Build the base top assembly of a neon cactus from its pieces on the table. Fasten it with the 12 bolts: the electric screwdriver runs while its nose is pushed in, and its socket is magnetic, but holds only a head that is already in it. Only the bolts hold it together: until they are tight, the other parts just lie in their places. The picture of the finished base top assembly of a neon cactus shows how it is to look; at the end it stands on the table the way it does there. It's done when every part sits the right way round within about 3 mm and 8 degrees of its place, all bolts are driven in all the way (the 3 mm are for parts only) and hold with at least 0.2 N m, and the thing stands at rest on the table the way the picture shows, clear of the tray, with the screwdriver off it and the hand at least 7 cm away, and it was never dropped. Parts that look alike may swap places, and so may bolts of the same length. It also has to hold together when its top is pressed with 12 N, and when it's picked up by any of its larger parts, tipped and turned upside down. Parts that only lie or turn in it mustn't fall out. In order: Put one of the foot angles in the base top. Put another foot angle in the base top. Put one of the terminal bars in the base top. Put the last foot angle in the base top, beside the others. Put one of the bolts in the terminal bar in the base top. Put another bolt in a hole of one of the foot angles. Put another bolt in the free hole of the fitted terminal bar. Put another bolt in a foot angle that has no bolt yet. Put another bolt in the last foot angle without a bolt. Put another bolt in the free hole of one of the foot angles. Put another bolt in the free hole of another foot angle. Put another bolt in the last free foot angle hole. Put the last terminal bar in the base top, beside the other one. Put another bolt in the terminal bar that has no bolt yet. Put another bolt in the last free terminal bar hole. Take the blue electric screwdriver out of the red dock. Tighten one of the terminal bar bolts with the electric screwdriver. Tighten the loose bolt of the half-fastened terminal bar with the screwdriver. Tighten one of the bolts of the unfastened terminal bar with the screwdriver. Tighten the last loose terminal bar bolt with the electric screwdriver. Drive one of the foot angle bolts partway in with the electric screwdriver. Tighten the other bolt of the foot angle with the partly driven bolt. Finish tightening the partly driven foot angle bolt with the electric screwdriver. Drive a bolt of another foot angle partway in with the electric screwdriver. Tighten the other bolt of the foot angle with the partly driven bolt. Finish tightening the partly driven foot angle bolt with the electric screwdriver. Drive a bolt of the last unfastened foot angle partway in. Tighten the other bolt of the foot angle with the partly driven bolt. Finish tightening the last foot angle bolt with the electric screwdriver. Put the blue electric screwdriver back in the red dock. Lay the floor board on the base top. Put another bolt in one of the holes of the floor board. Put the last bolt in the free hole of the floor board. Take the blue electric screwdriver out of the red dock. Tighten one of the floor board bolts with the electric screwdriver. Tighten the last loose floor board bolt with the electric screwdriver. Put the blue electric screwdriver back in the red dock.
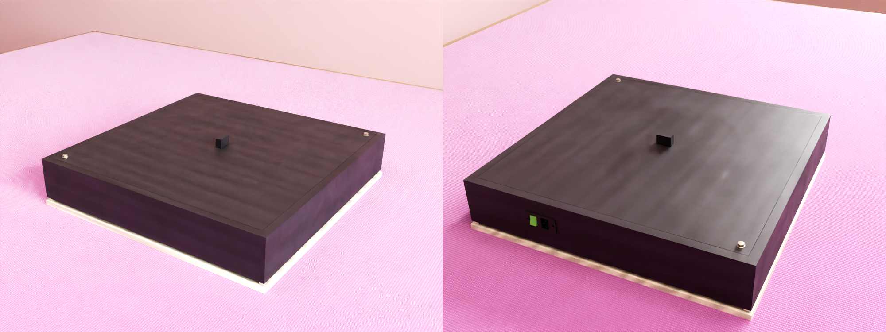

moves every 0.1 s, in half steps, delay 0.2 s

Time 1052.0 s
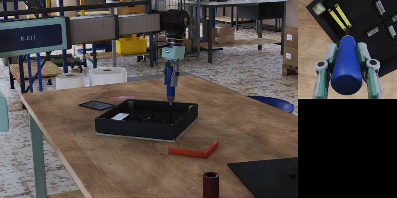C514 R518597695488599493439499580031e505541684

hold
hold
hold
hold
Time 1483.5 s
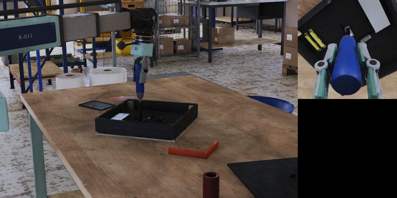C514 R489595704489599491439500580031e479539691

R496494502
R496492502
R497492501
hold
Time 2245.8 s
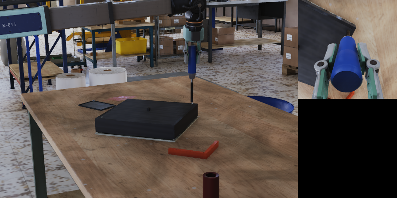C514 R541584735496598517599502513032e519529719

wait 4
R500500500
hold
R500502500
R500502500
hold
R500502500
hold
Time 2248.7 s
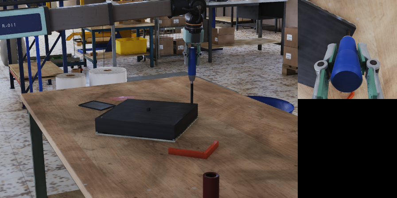C514 R541585735496598517599501513032e519531719

R501508498
hold
hold
R500508500
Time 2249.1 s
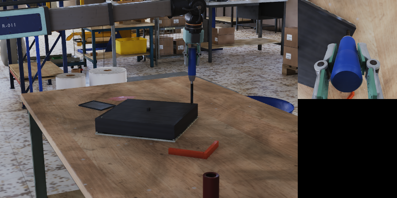C514 R541586735496598517599501513032e519531719

hold
R500508500
hold
R502508501
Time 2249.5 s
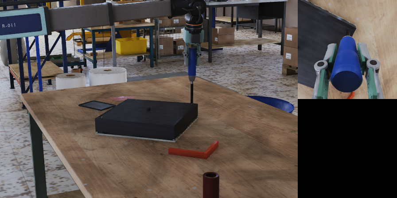C514 R541586735496598517599501513032e519531719

hold
R502508501
hold
R500508500
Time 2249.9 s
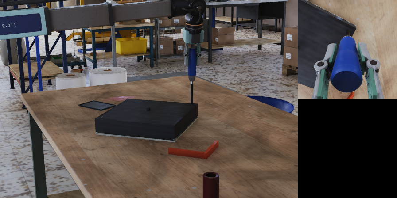C514 R541586735496598517599502513032e519532719

hold
hold
hold
hold
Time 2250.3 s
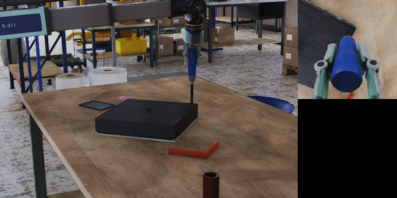C514 R541586735496598517599501513032e519532719

hold
R500508500
hold
hold
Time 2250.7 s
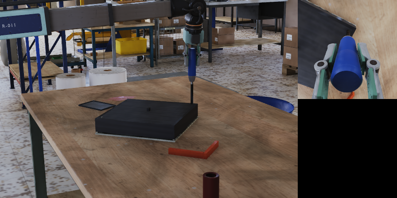C514 R541586735496598517599501513032e519532719

hold
R502508501
hold
hold
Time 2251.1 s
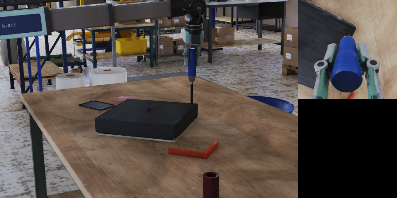C514 R541586735496598517599501513032e519532719

R500508500
hold
R500508500
hold
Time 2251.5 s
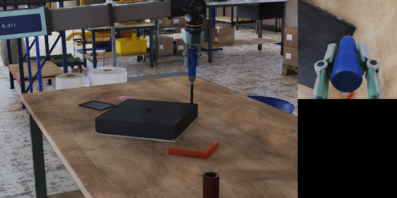C514 R541586735496598517599501513032e519532719

hold
hold
hold
hold
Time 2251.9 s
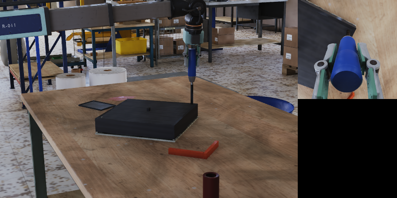C514 R541587735496598517599501513032e519532719

hold
hold
R500508500
hold
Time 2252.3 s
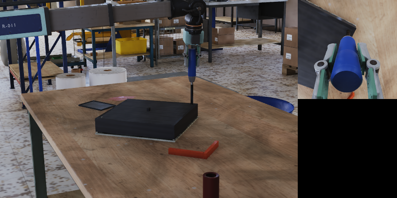C514 R541587735496598517599501513032e519532719

R503510499
hold
hold
hold
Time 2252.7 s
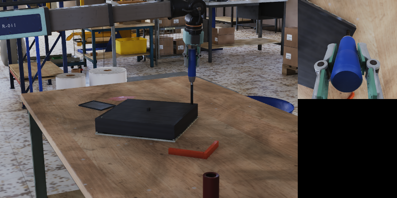C514 R541587735496598517599501513032e519532719

hold
R500510500
hold
hold
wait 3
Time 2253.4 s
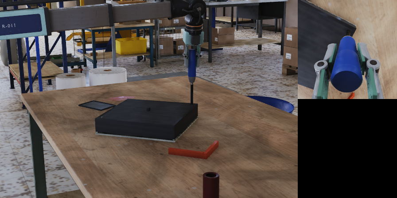C514 R541587735496598517599501513032e519533719

hold
hold
hold
hold
hold
hold
R502510501
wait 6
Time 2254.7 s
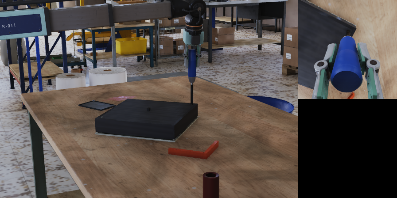C514 R541587735496598517599501513032e519533719

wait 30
R501504498
R501500498
R501494498
R501490498
R500486500
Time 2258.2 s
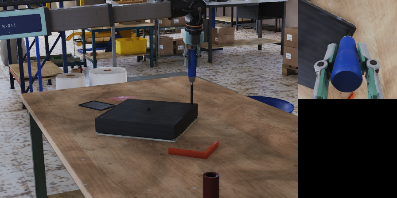C514 R541587735496598517599502513032e519532719

R500482500
R500474500
R499470497
R500474488
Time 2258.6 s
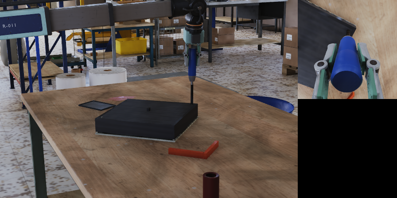C514 R541586735496598517599502513032e519531719

R499474477
R499470453
R498466430
R500466403
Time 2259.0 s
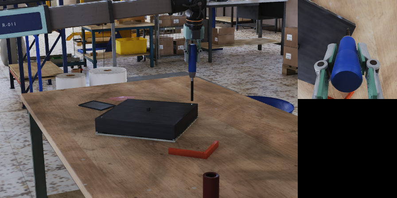C514 R541582734496598517599502513032e519527718

R497466383
R497470367
R496472362
R496474357
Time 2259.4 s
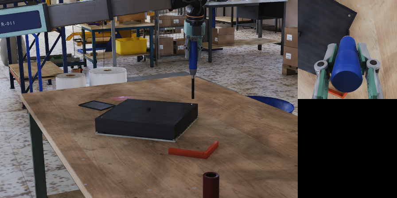C514 R541577721496598517599501513032e519523706

R494476356
R493480354
R493482354
R494484356
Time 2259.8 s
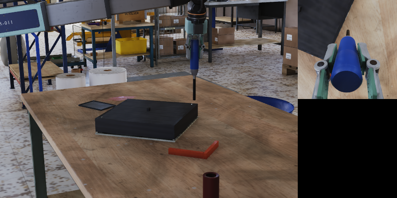C514 R540573700496598517599501513032e518520688

R493486358
R495488359
R493488358
R494488356
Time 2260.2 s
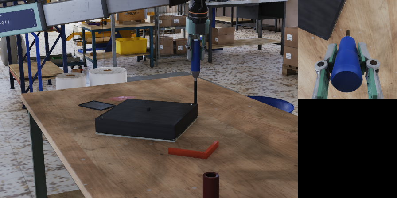C514 R539570678496598517599501513032e517518668

R494488356
R495488355
R495490355
R495492355
